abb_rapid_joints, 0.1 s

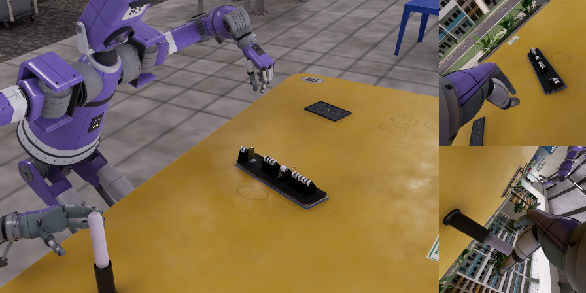R joints 97 106 -95 94 30 58 -40, 461 -482 155, 100 0 0, 0 100 -1, 96, tips 15 -12 123, 21 105 124, 4 106 126, -13 107 121. L joints 104 90 -47 126 86 -74 28, 450 327 204, 0 0 -100, -98 17 0, 3, tips 15 -34 125, 16 -60 125, 6 -44 74, -10 -40 66. Torso joints 291. Base. Camera 1268 -1135 905, -49 73 -48, 84 54 -3
T_ROB_R: MoveAbsJ [96.6,105.9,-94.9,94.3,29.9,57.7,-39.6], vmax, fine, tool0;
T_ROB_R: g_MoveTo 96.0;
T_ROB_R: Set_thumb [15.0,-12.4,122.9];
T_ROB_R: Set_index [20.7,105.4,124.3];
T_ROB_R: Set_middle [3.6,106.2,125.7];
T_ROB_R: Set_ring [-12.7,106.8,121.4];
T_ROB_L: MoveAbsJ [103.6,89.9,-47.4,125.8,85.7,-74.2,27.7], vmax, fine, tool0;
T_ROB_L: g_MoveTo 2.8;
T_ROB_L: Set_thumb [15.4,-33.9,124.7];
T_ROB_L: Set_index [16.0,-59.7,125.4];
T_ROB_L: Set_middle [6.1,-43.8,74.5];
T_ROB_L: Set_ring [-9.9,-40.1,65.7];
Set_torso [291.0];
Set_base [0.0,0.0,0.0];

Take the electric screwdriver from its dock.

T_ROB_R: MoveAbsJ [96.5,102.9,-93.3,91.6,29.5,56.6,-38.3], vmax, fine, tool0;
T_ROB_R: Set_thumb [14.9,-12.8,123.1];
T_ROB_R: Set_index [20.7,104.8,125.0];
T_ROB_R: Set_middle [4.4,105.8,126.0];
T_ROB_L: MoveAbsJ [103.6,89.8,-47.4,125.8,85.7,-74.3,27.7], vmax, fine, tool0;
T_ROB_L: g_MoveTo 2.9;
T_ROB_L: Set_thumb [15.5,-34.2,124.6];
T_ROB_L: Set_index [16.1,-59.7,125.6];
T_ROB_L: Set_middle [6.1,-43.9,74.6];
T_ROB_L: Set_ring [-10.2,-40.0,65.6];
